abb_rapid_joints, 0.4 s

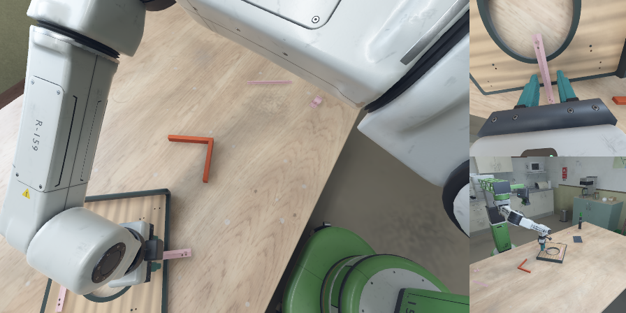R joints 10 97 -125 110 -96 55 60, 630 224 42, 0 0 -100, 63 -78 0, 36. Torso joints 393. Base. Head -57 63. Camera 476 142 533, 24 -38 -89, -84 -54 0
MoveAbsJ [10.1,96.7,-124.5,109.6,-95.6,55.3,60.3], vmax, fine, tool0;
g_MoveTo 36.4;
Set_torso [392.9];
Set_base [0.0,0.0,0.0];
Set_head [-57.3,63.3];

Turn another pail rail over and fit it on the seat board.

MoveAbsJ [9.9,95.8,-125.1,109.0,-96.2,55.0,60.0], vmax, fine, tool0;
g_MoveTo 31.9;
